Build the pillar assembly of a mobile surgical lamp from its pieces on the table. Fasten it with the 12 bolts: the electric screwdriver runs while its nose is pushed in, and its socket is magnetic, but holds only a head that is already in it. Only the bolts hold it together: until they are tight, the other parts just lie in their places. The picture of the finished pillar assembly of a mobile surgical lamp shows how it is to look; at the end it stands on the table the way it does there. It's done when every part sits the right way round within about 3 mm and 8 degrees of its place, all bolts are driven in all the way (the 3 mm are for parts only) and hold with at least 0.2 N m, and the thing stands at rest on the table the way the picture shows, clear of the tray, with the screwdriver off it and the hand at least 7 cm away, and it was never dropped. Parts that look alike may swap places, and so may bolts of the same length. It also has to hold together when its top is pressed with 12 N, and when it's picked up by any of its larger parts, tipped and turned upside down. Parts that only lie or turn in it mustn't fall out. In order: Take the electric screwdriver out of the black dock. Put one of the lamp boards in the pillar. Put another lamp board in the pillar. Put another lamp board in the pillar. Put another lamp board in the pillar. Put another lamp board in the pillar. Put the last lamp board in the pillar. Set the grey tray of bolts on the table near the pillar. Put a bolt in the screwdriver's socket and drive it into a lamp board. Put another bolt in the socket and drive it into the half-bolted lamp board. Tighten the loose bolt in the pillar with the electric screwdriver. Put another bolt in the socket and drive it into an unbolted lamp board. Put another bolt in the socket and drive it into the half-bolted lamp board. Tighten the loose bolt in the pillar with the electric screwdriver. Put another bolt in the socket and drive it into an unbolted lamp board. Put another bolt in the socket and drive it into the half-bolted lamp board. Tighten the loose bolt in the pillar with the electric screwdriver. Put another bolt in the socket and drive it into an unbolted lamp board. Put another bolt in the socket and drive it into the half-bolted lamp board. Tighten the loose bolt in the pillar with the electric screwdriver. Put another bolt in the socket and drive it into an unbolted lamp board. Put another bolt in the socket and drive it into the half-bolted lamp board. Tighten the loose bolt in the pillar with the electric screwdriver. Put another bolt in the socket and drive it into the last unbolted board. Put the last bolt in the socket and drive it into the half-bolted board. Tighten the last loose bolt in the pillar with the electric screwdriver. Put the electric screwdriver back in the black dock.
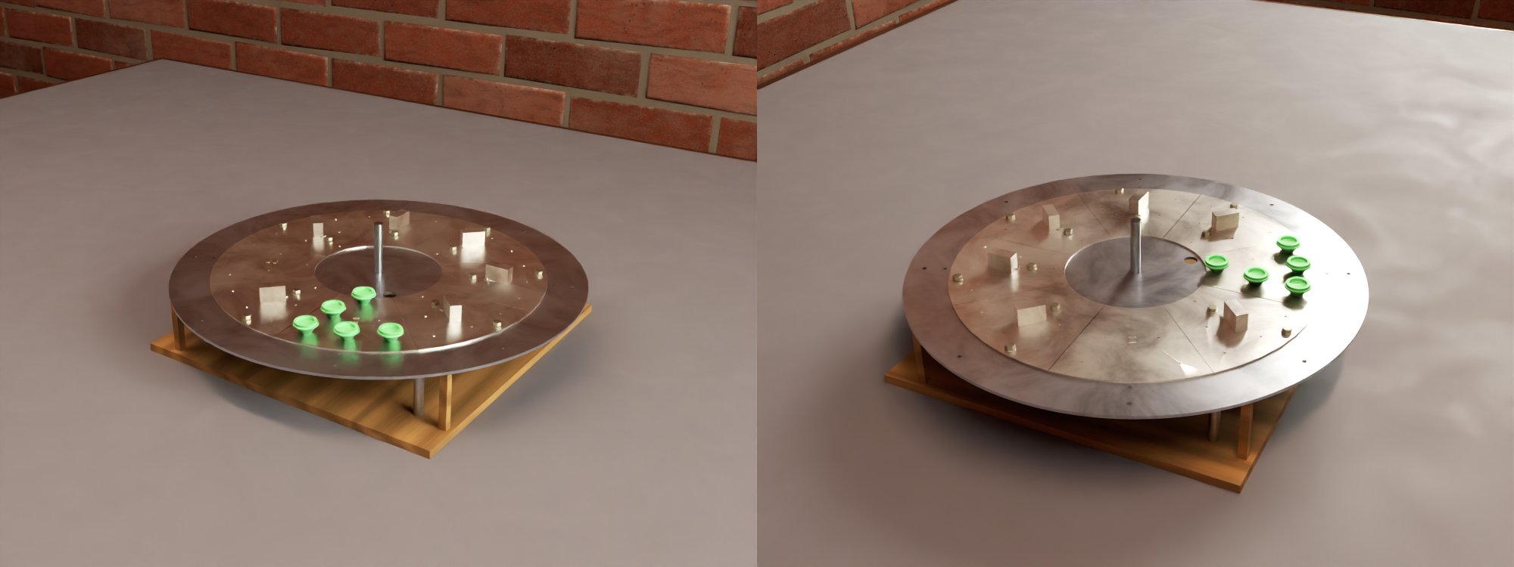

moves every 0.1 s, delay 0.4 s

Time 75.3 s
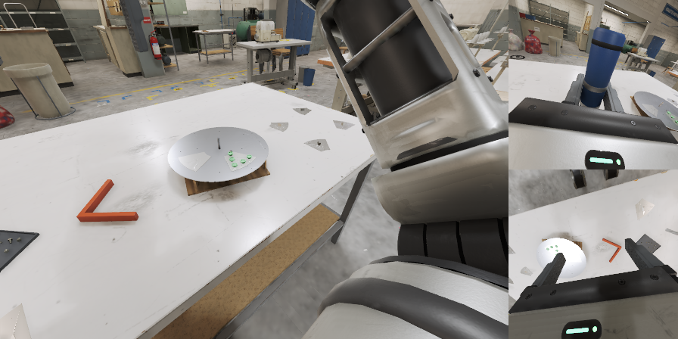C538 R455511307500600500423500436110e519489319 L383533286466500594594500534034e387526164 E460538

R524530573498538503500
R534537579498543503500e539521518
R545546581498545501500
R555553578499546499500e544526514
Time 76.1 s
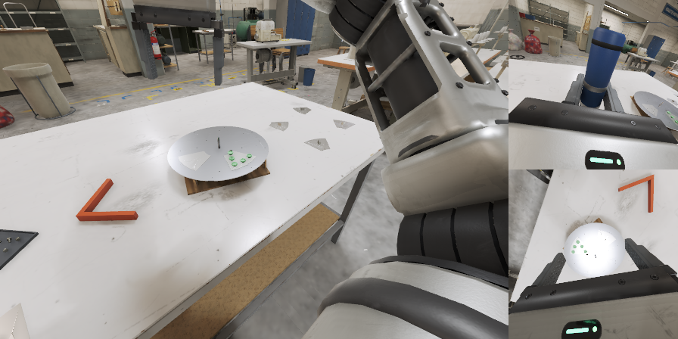C538 R474533356493600499403493523110e544503332 L383532286466500594594499534034e387526164 E460538

R550539523500524496500e525515498
R536528513500516497500
R520514506500509498500
R507505502
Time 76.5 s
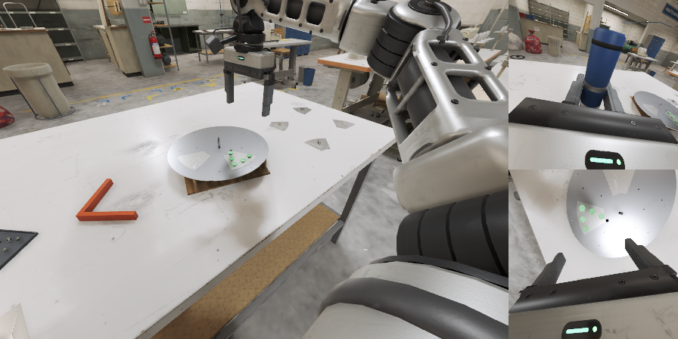C538 R502556380496600500432498573110e560514334 L383532286466500594594499534034e387526164 E460538

hold
hold
hold
hold
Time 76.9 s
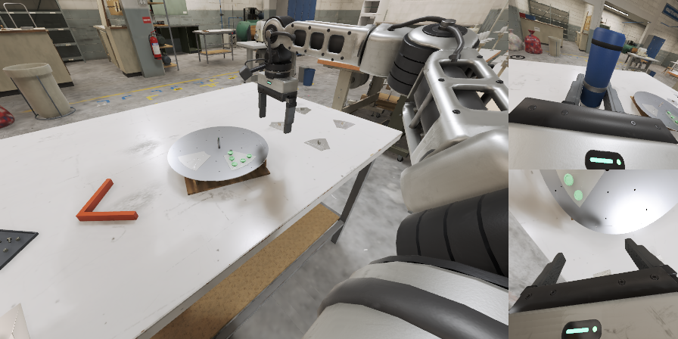C538 R515567385500600500449500586110e565517333 L383532286466500594594500534034e387526164 E460538

R499500500 B500500502
R497500500500499500500 L499499498 B500500507
R491500500500498500500 L497499494500499500500 B500500514
R486500500500498500500 L494499489500498500500 B500500522
R483500500500497500500 L493500486500497500500 B500500528
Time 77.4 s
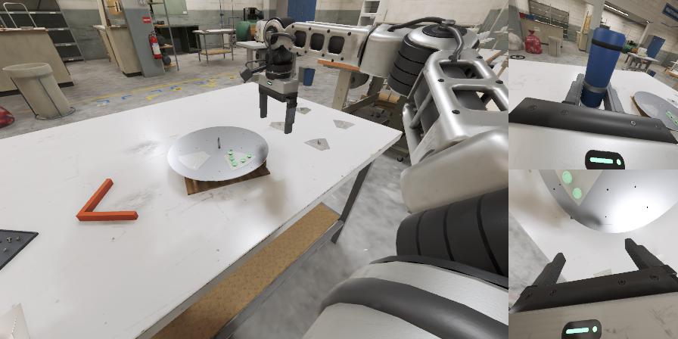C538 R515567385500600500449500586110e565517333 L383532286466500594594500534034e387526164 E460538

R482500500500497500500 L493500486500497500500 B500500535
R482499500500497500500 L494499487500497500500 B500500541
R482500500500497500500 L494499487500497499500 B500500547
R484500500500497501500 L494499487500497500500 B500500552
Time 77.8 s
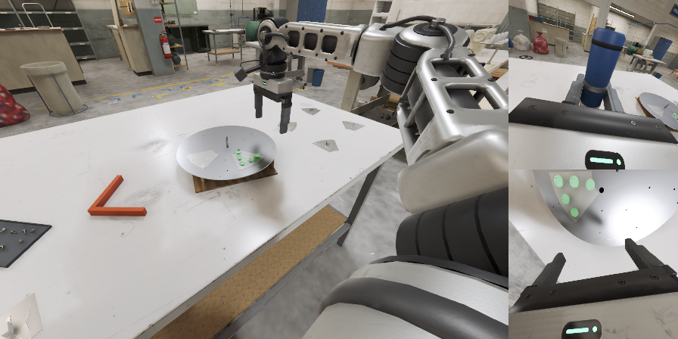C538 R510567385501600500446501584110e561516334 L381532282463500593593499537034e389528160 E460538

R485500499500497501500 L495499488500497500500 B500500558
R485500499500497500500 L495499489500497500500 B500500563
R485500499 L495500489500497500500 B500500567
R487499499501498500500 L496500489500498500500 B500500571
